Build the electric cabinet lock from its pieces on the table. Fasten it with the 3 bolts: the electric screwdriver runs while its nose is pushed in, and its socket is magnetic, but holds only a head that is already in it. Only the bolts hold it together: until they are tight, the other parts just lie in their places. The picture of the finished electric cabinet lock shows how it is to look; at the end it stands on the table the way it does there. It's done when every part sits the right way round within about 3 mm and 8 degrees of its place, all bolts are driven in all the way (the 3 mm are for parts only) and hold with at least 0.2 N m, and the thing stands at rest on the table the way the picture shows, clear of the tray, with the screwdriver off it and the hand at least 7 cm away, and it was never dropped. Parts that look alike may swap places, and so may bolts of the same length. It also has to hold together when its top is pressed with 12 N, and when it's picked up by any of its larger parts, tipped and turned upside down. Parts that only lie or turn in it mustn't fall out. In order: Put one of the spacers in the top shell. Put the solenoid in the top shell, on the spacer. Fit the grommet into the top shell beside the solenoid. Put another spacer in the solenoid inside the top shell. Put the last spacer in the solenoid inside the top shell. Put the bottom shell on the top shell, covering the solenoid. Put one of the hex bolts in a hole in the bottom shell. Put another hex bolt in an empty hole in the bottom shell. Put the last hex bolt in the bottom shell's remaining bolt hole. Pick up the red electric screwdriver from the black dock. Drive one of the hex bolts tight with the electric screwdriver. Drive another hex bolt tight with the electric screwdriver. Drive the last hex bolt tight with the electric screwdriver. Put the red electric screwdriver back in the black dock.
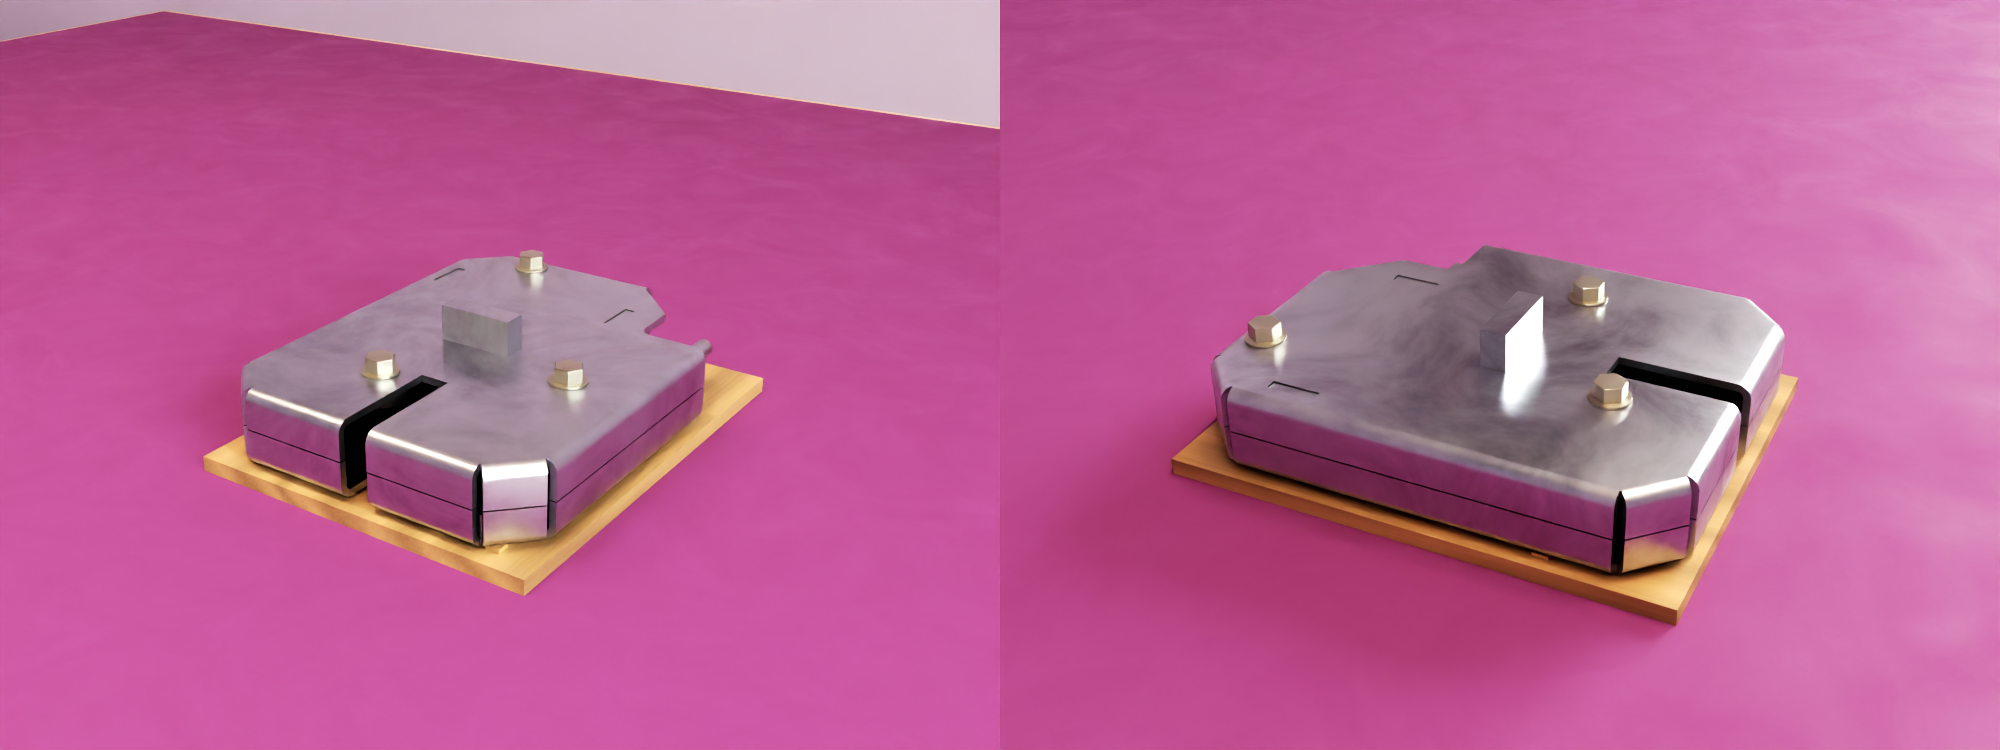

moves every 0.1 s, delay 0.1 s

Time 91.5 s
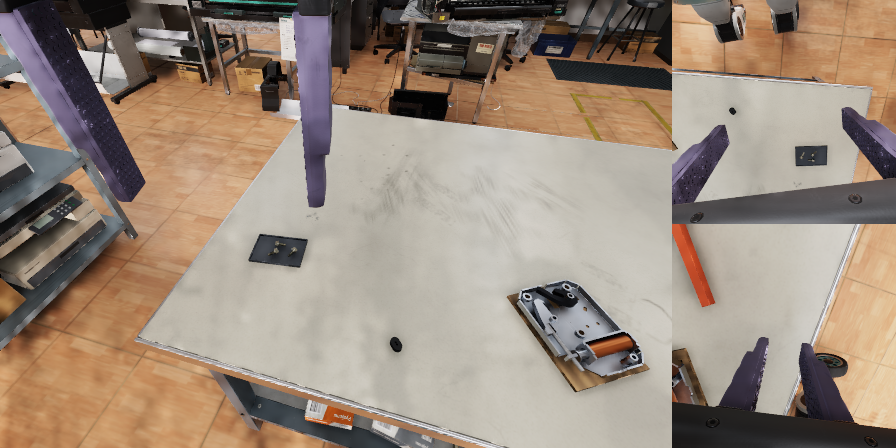C545 R635622270501600500489500401036e630546195 L478541300500600500400500504128e408495287

R491483520504500501500 L514523506500497500460
R489478526505500501500 L519530508500495500468
R486474531505500501500 L522535509500494500475
R484472534506500502500 L523538510500494500500e517509512
R483471536506500502500 L523540511500494499485
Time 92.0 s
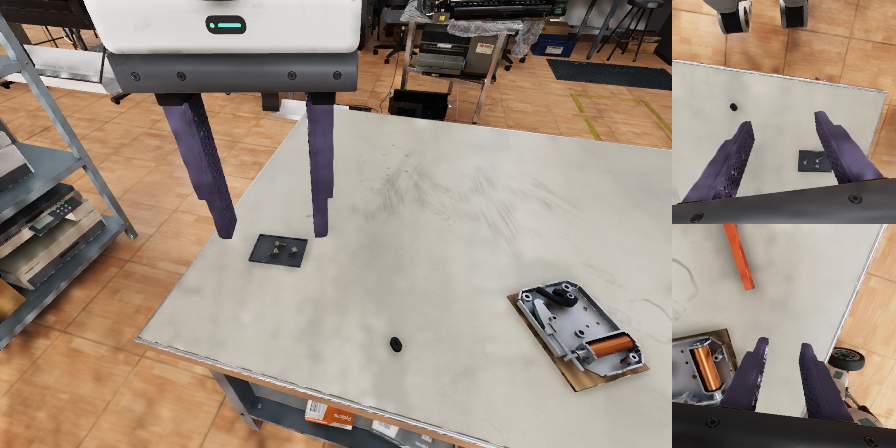C545 R628610283499600508489508401036e633544203 L488557304499600500400499496065e416499294

R484470536506500502500 L523540511501494499500
R483471536507500502500 L523541510501494499496
R483472537507500501500 L523541509500494500500
R483472538507500501500 L522541509500494500500e523514511
R482473538507500502500 L522542510501495499500
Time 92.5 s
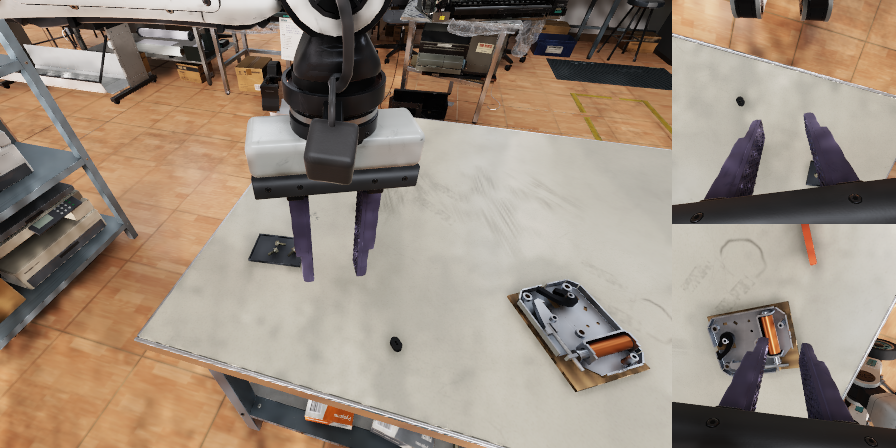C545 R619593304496598521488520403036e636539219 L501579310499600499401499484046e428508301

R482474538507499502500 L521542510501495499500
R482474539507500502500 L521541510501494499500
R482475538507500502500 L521541510501494499500
R482476536507500501500 L520542509500495499500
R483479533507500501500e496487522 L519542508500495500500
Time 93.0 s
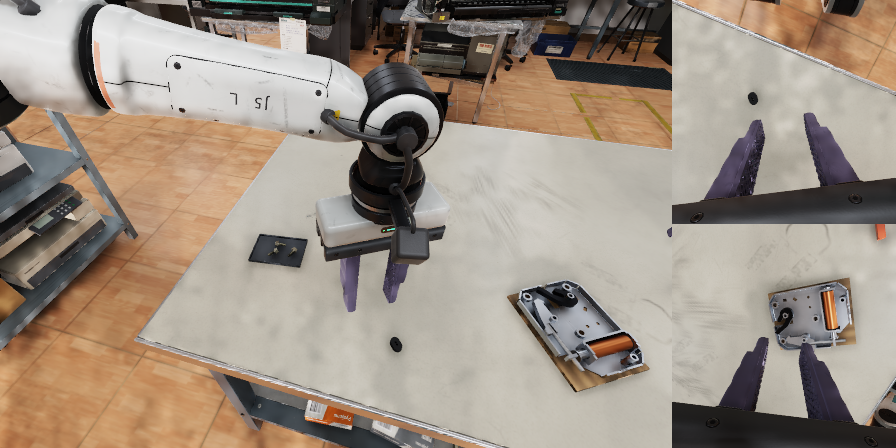C545 R609579325493594533487532406036e635533235 L512603315500600500404500473046e442521306

R486483528506500501500 L519541508501495500500
R490486522505500501500 L518539507501496499500
R493491515503500501500 L514536506501497499500
R496494510502500501500 L511531505501497499500
L508524504
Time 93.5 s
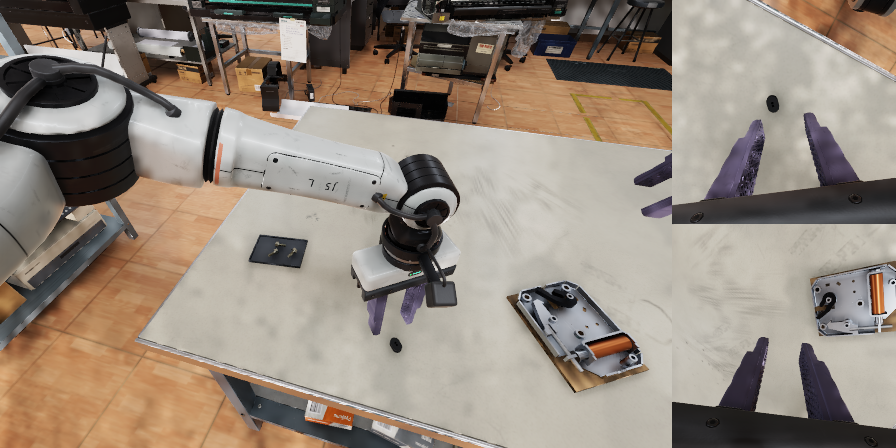C545 R603572338491591540487539409036e633530242 L522626319500600500406500466046e453534306

L504517503500499500500
L502511501
R500500500 L500506500
L500502500
hold
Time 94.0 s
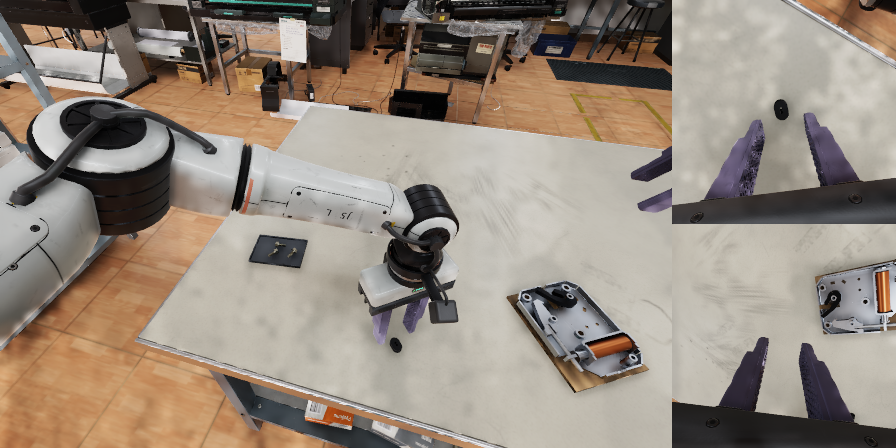C545 R603571338491591541487540409036e633530242 L523633320500600500406500465046e455538306

L500500500
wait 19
L500501500500500500484
L500503500500499500500
L501506500
L501509500500499500500
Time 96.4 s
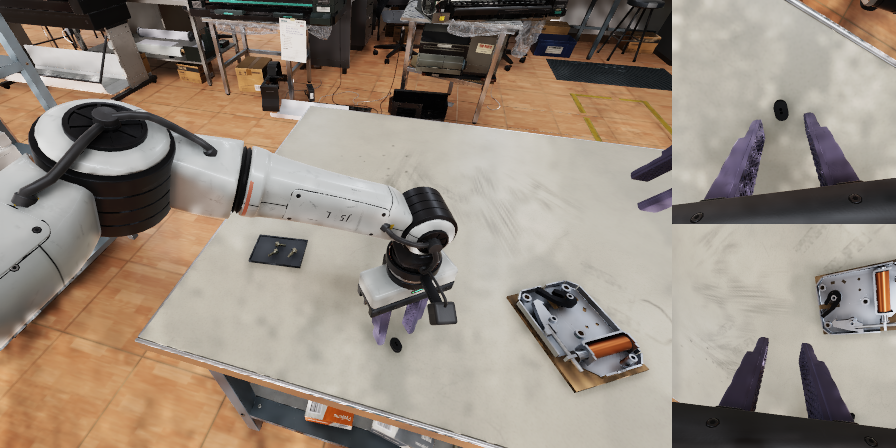C545 R603571338491591541487540409036e633530242 L523634320500600500407500464029e455539306

L500511499500499500500
L500511499500499500500
L501509500
L501507500500499500500
L500504500
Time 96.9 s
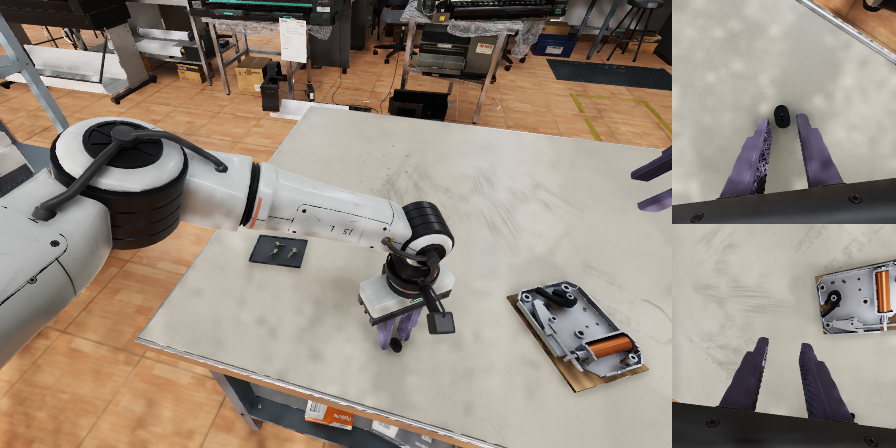C545 R603571338491591541487540409036e633530242 L524639319500600500407500462030e456542305

hold
hold
L500500500500500500470
hold
hold
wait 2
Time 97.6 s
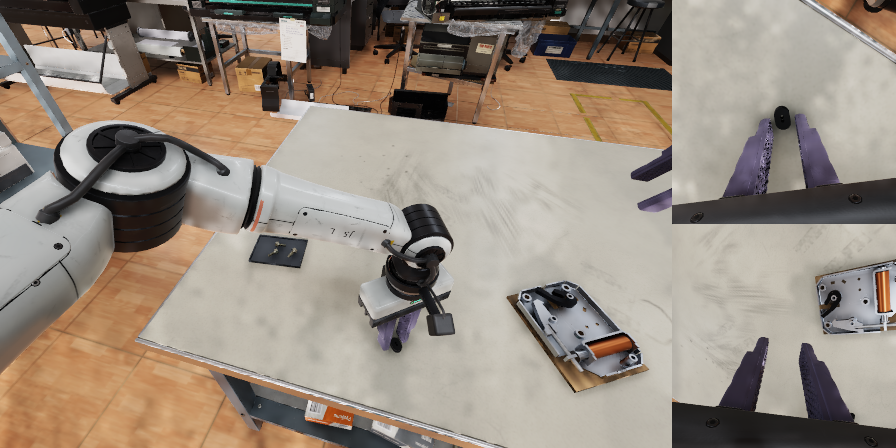C545 R603571338491591541487540409036e633530242 L524640319500600500408500462016e457543305

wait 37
L500499500
L500497500
L500493500
L500488500e498489501
Re500499499 L499484500501499499500
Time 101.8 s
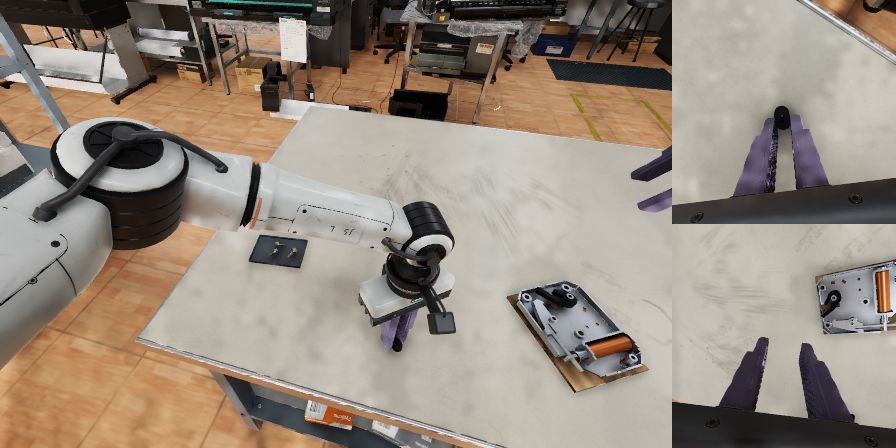C545 R603571338491591541487540409036e633530242 L524638319500600500408500462015e456542305

L499482500500497499500
L499482501500494498500
L498486501500491497500
L497489502501489496500
L496493501501486495500
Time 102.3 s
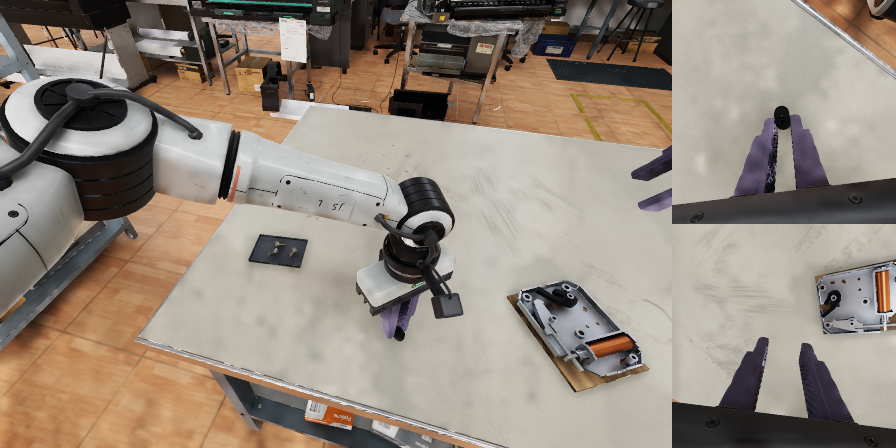C545 R603571338491591541487540409036e633529242 L523628320504600501413504452015e451533306

L495496502501484494500
L495499502501483494500
L495499502500483494500
L495498502500484493500
L495497502500484493500
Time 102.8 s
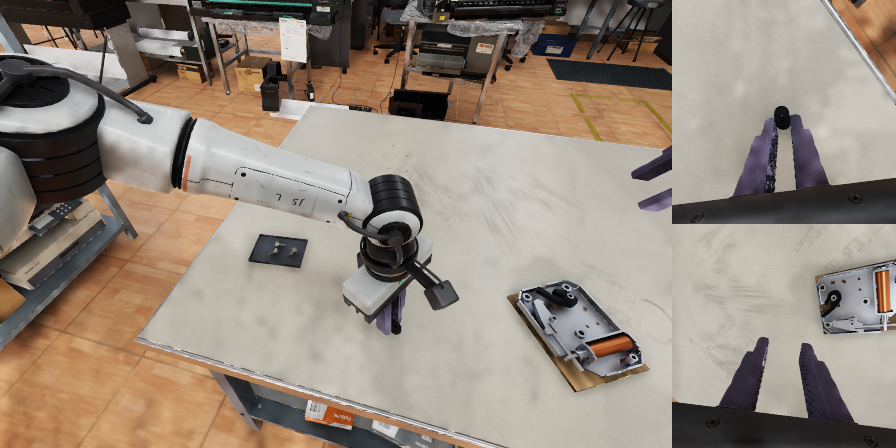C545 R603571338491591541487540409036e633529242 L520627321513599505430513429015e443531307

L495496502500483493500
R499501500501499500503 L495495502499483493500
R496501499501497500500 L496495502498484493500
R491501499501495500496 L496494502498484493500
R486502498501492499500 L495493502498484492500
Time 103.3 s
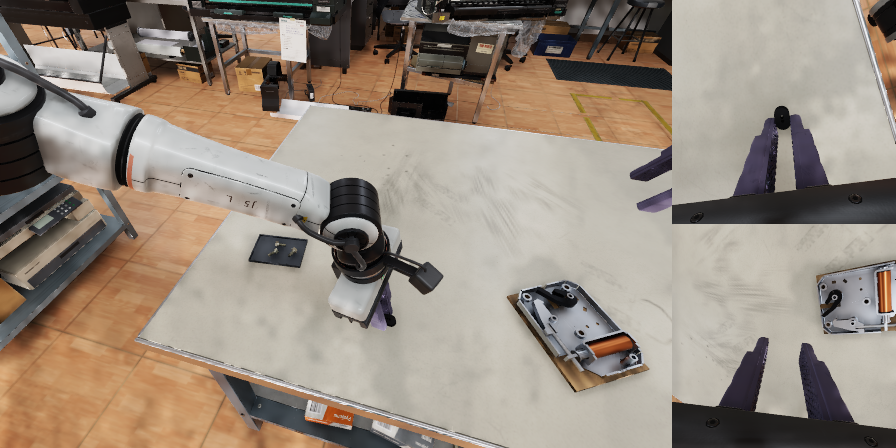C545 R602571338490590541488540409036e634529242 L518625322524597510459520411015e433529307

R480503497502489499493 L494494502498484492500
R474504498503485499500 L495494502497484492500
R471504497504483499500 L495494502497484492500
R469505496504482499500 L495494502496484492500
R469505495504482499496 L495494502496484492500
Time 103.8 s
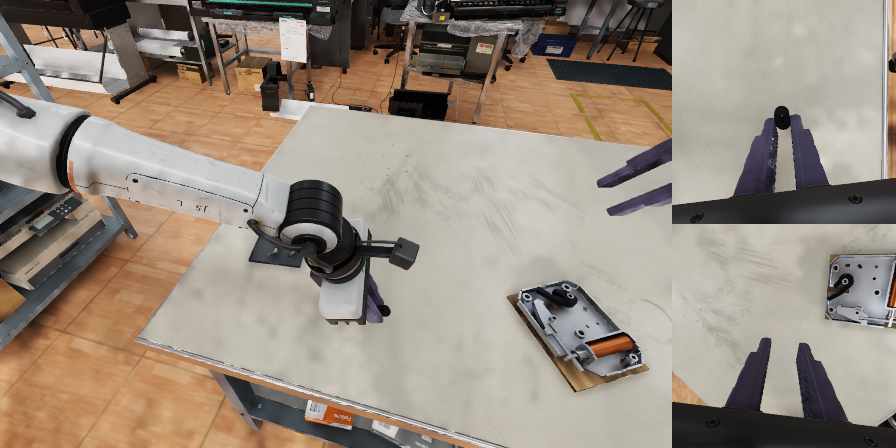C545 R590573337482589543511545411030e634530242 L515621323535593515491519402015e423529306

R468505496505482500500 L495494502496485491500
R468506496506483500500 L495495501496485491500
R469506496506483499500 L495495501495485491500e483504495
R469506496506483499496 L496494502495485491500
R468507495507483499500 L495495503495486491500
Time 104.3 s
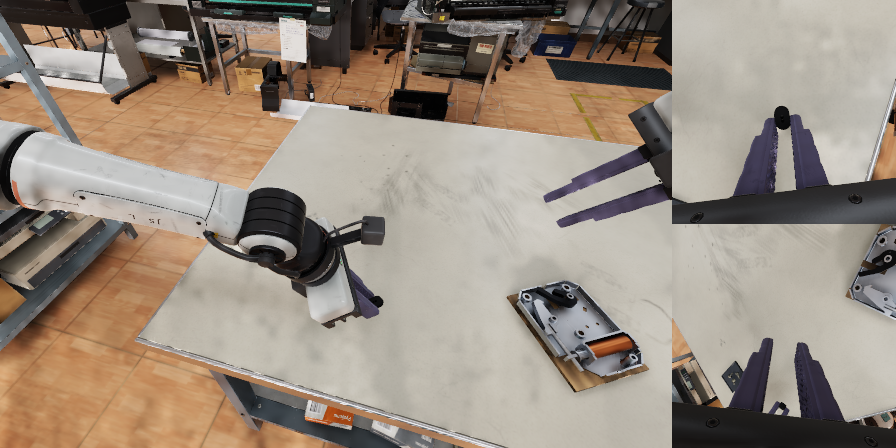C545 R572577335469585543540552425026e633532243 L512618323545587519524509403015e412532303

R468508495508483499500 L495495502494486491500
R468507496508483500500 L494494502494486490500
R468507496508483500500 L495494502494486490500
R469508495508483499500 L495494502493486490500
R469509495509484499503e497499509 L495495502493487490500
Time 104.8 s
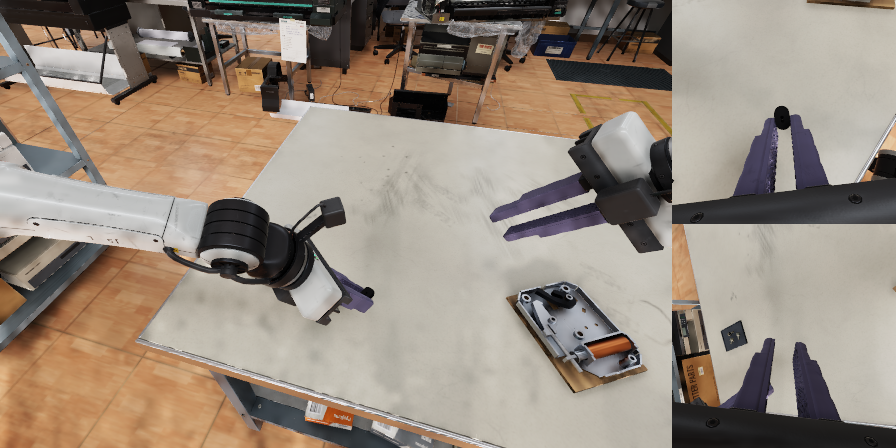C545 R553582332455579543564561454022e632534247 L509615324555580524552490415015e400540298

R469509496510484499500 L495495502493487490500
R469510496510484499500 L495495502492487490500
R468511496510485499500 L495495502492488490500
R468510495510485500503 L495494502492488489500
R469510495511485500495e494503513 L494495501492488489500
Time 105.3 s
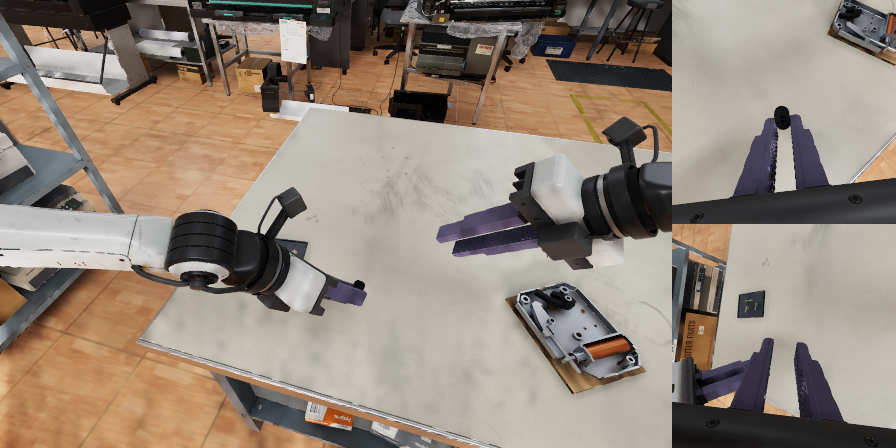C545 R537588330445573542574565484025e631536253 L507613325563573527566469431015e393545293

R469511495511486499500 L495495502492488490500e487508489
R469511496511486499500 L495494502492489490500
R471512497511487500500 L495494502492491491500
R473512498510489500500 L496497501493492492500
R476511500507492500500 L497498501495494494500
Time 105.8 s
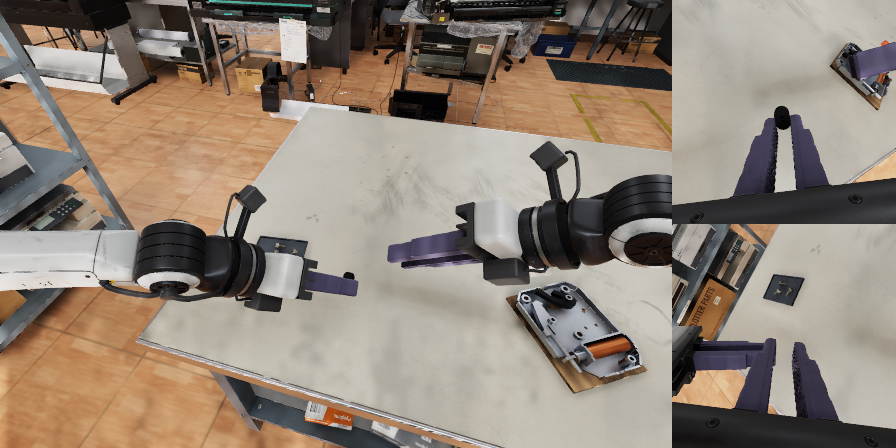C545 R519593328435565540575564519020e626538262 L504610326570565530570446453015e386550286

R481510501505495500500 L498498500497496496500
R487507502504497500500 L499498501499498498500
R493505502 L500500500499499499500
R496503502
hold
